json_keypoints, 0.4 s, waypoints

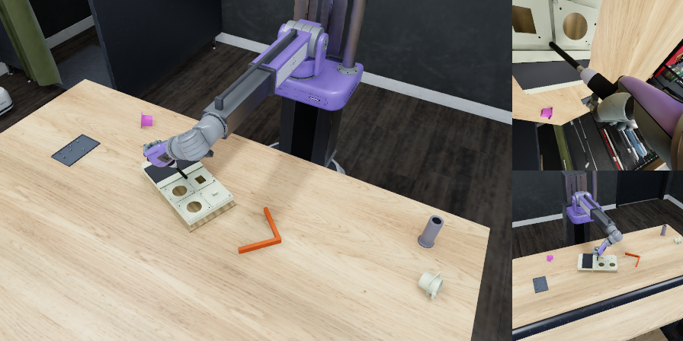R 737 -179 187, -61 -77 -17, 64 -36 -68, 0, tips 36 65 102, 19 31 73, 5 29 74, -8 26 70, -18 29 65. Base. Camera 1429 524 1021, -63 -33 -71, -47 88 1
{"arm": {"points": [810.3, -86.1, 207.8, 730.4, -175.1, 193.8, 743.2, -182.3, 180.2], "thumb": [36.1, 65.5, 101.6], "index": [19.1, 31.5, 73.5], "middle": [5.2, 28.6, 74.4], "ring": [-7.6, 25.8, 69.7], "little": [-18.3, 29.2, 64.5]}, "base": [0.0, 0.0, 0.000]}

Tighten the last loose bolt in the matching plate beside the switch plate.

{"arm": {"points": [819.2, -102.2, 229.5, 740.8, -190.1, 204.2, 755.1, -197.0, 192.0], "thumb": [34.7, 68.6, 99.9], "index": [20.0, 31.9, 57.0], "middle": [5.2, 28.5, 74.2], "ring": [-7.9, 25.7, 68.5], "little": [-15.3, 30.0, 62.2]}}
